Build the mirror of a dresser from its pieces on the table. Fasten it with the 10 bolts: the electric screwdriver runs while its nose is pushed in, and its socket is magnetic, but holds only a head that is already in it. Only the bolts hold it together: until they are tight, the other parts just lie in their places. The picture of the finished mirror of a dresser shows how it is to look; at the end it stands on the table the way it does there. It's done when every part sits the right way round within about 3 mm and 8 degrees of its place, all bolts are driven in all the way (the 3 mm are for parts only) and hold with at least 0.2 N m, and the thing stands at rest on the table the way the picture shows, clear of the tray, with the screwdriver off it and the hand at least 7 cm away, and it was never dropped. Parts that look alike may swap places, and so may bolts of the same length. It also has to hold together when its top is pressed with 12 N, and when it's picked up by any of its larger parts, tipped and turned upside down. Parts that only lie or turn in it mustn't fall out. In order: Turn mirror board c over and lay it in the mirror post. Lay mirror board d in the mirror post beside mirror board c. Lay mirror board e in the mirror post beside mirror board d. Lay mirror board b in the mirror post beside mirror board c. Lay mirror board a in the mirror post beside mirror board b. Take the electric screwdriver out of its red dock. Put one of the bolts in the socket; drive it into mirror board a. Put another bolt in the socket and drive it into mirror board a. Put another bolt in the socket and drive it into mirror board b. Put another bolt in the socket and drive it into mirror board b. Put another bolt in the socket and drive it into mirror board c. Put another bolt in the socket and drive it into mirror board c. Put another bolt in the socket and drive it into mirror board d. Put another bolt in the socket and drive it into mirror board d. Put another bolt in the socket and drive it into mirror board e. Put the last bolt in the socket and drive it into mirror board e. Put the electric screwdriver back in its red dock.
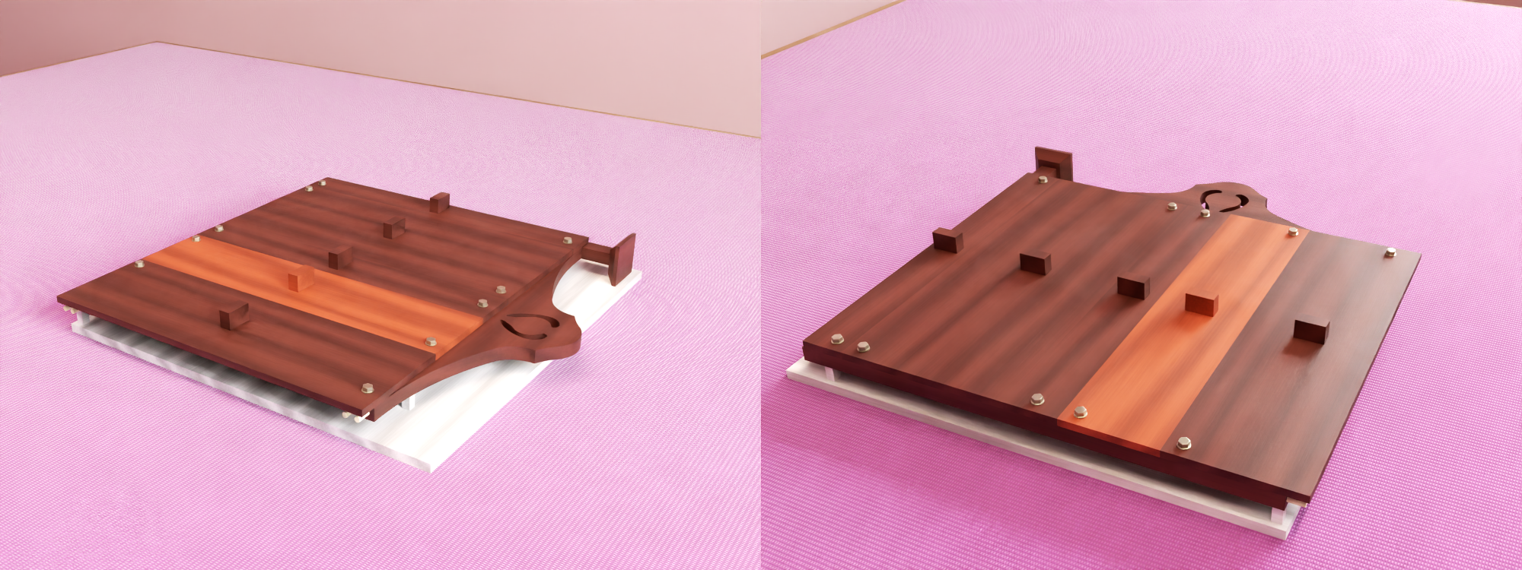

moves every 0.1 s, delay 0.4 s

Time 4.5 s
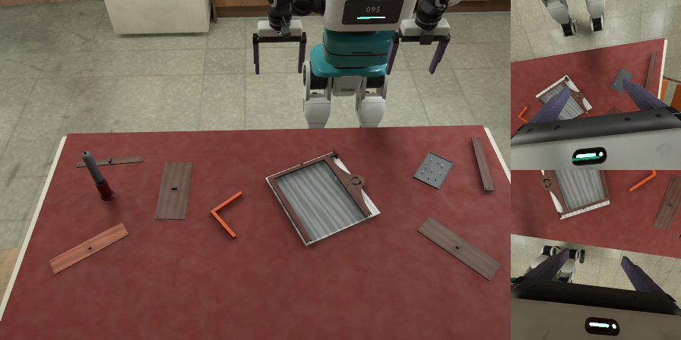C552 R511718526501600501400501496128e482654595 L616714519500600500600500502128e679661557

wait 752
L500501499
L499502497500499501500
L498505494499497502500
L498508491498496502500
L498511488498495503500e503511493
L497513484498493504500
L496516481497492505500e505516491
L496519479497491505500
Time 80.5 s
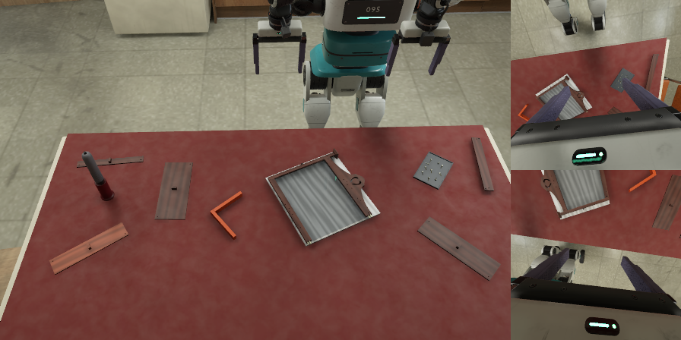C552 R511718526501600500400501496128e482654595 L616715517498600500600502504128e679661557

L495522476496489506500e507520491
L495525473496487507500
L496527471496486509500e509527491
L497529470496485509500e511531491
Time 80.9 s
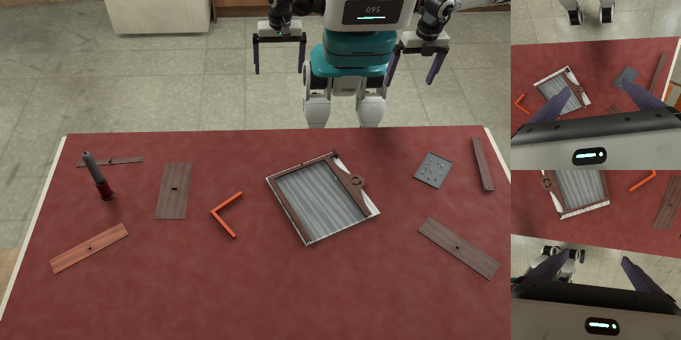C552 R511718526501600500400501496128e482654595 L615721511493600496599507514128e681667554

L497532469495485510500e510532492
L498533468495484510500e511533494
L499535467495483511500e511536495
L498534465493483513500e511537498
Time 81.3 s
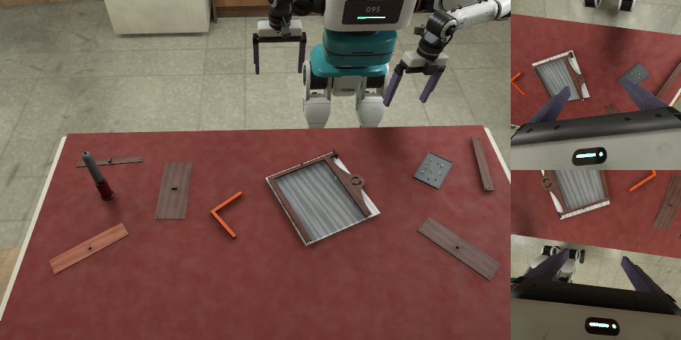C552 R511718526501600500400501496128e482654595 L613732499484598488593519531128e684677550

L496531464491484514500e512539500
Re500498500 L493524463489486516500e511541502
L489513462485488518500e511541505
Re500503500 L486499461481491520500e510543507
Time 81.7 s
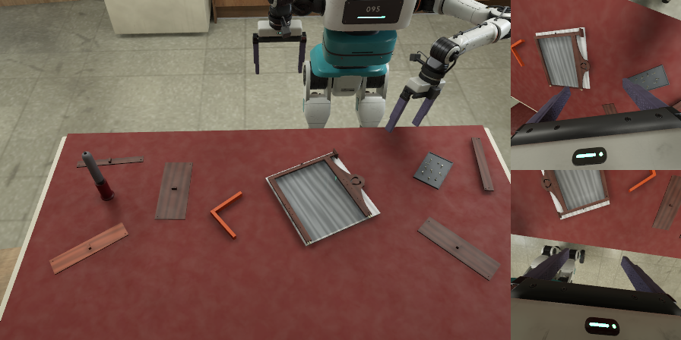C552 R511718526501600500400501496128e481653595 L612745487475594478581533549128e688692546

L483478461476495521500e509540510
L484460466471498522500e508538512
L489447473468500521500e508539514
L496432482466502519500
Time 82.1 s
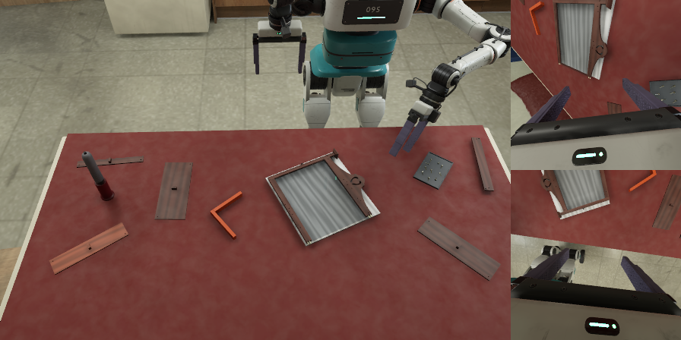C552 R511718526501600500400501496128e482655595 L609758469460580455555560558128e692710547

L503424494464503517500
L512422507462503515500
L519426519461503512500
L522434531460503508500
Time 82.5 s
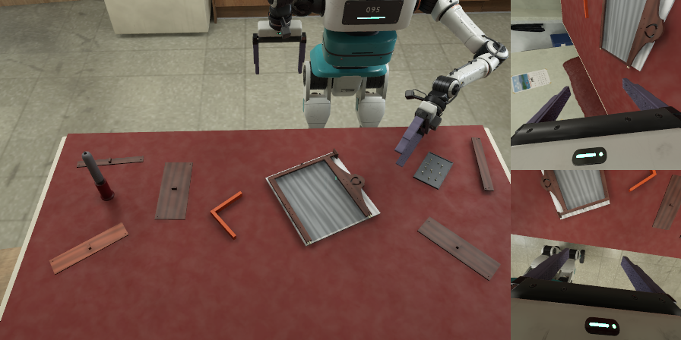C552 R511718526501600501400501496128e482654595 L603743454443540428528592529128e696727552

L520446542460503502500e503528523
L513460550460503495500e502523521
L498478555459504487500e500518516
L479499555457504478500e497511507
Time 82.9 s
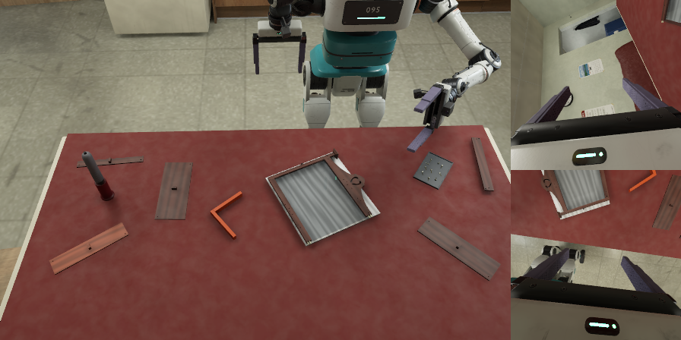C552 R511718526501600501400501496128e482654595 L607711456436484425507596474128e699740560

L456522551453504469500
L439544543449505463500
L437557534449507462500e488477472
L448564525452509464500e490470471
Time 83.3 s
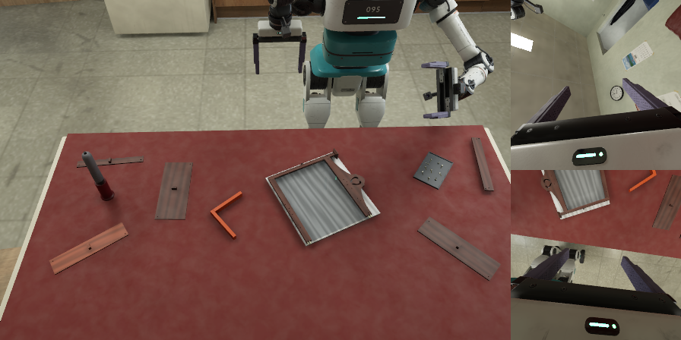C552 R511718526501600500400501496128e482654595 L613694473431453445508570429128e700750569

L463566518456510467500e491467473
L478568513458512469500e492466476
L493568507460515469500e492466479
L507566501462517470500e492466481
